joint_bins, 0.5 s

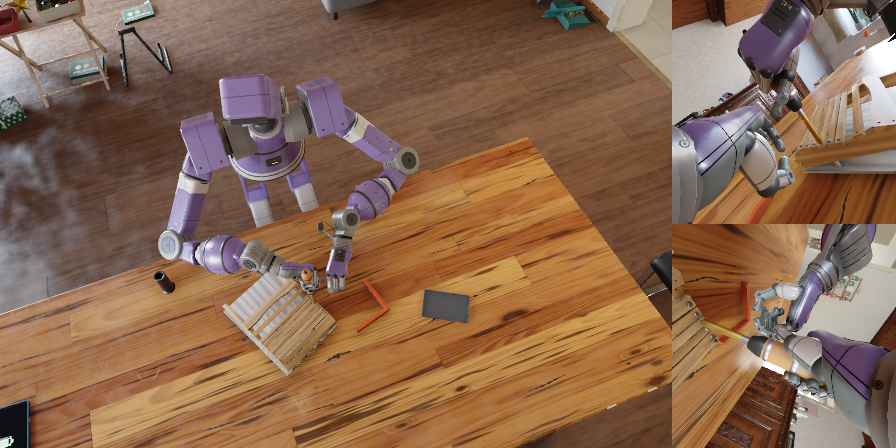R joints 61 39 -45 118 43 -38 -69, 557 -24 964, 92 15 -36, -18 98 -5, 0, tips 66 96 78, 21 32 75, 5 28 62, -11 28 52. L joints 58 45 -60 122 4 -46 51, 499 41 866, 39 -22 -89, -77 45 -45, 2, tips 18 -34 106, 18 -60 108, 7 -43 74, -10 -40 66. Torso joints 418. Base. Camera 1224 -98 2397, -52 12 -84, 34 94 -7

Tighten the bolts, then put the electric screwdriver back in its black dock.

128 128 128 128 128 128 128 0 128 128 128 128 128 128 128 128 128 128 128 128 128 128 128 128 128 128 128 5 128 128 128 128 128 128 128 128 128 128 128 128 128 128 128 128
